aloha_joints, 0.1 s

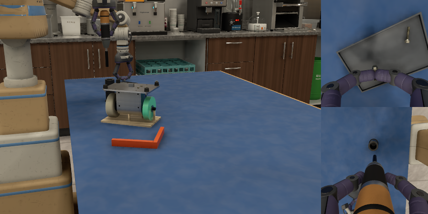R joints 119 -7 -106 91 -69 27 16, 349 -17 1043, 1 1 -100, -99 12 -1, 29, tips 0 -23 146, 0 23 146. L joints 67 16 -82 41 -73 -16 133, 468 260 782, 1 1 -100, -93 -37 -1, 0, tips 0 8 130, 0 -6 131. Torso joints 548. Base. Camera 157 -1473 1139, 27 92 -27, 96 -28 0
[1.174, 0.279, -1.435, 0.722, -1.278, -0.272, 2.321, 0.00, 0.000, 0.008, 0.130, 0.000, -0.006, 0.131, 2.074, -0.118, -1.854, 1.580, -1.204, 0.465, 0.274, 0.23, 0.000, -0.023, 0.146, 0.000, 0.023, 0.146, 0.548, 0.000, 0.000, 0.000]

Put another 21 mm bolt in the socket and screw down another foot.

[1.177, 0.283, -1.433, 0.729, -1.283, -0.272, 2.323, 0.00, 0.000, 0.003, 0.127, 0.000, 0.004, 0.125, 2.076, -0.117, -1.853, 1.579, -1.205, 0.468, 0.273, 0.11, 0.000, 0.001, 0.136, 0.000, -0.011, 0.129, 0.549, 0.000, 0.000, 0.000]
